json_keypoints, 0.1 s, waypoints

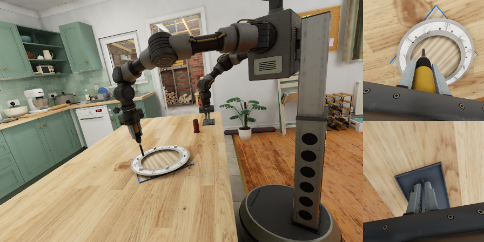R 553 -66 28, 2 -5 -100, 91 42 0, 7. L 529 608 172, -2 -6 -100, 0 -100 6, 30. Base. Camera -186 1061 440, 65 -71 -28, -76 -63 -15
{"right": {"points": [549.6, -60.3, 148.1, 540.2, -71.9, 28.3, 565.0, -60.5, 28.3]}, "left": {"points": [531.2, 615.8, 291.6, 529.0, 583.1, 173.4, 528.8, 633.2, 170.2]}, "base": [0.0, 0.0, 0.000]}

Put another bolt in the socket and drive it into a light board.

{"right": {"points": [549.8, -60.6, 147.9, 539.8, -72.5, 28.0, 565.8, -60.5, 28.1]}, "left": {"points": [519.8, 645.5, 286.5, 519.2, 633.0, 166.7, 519.1, 654.3, 166.3]}}
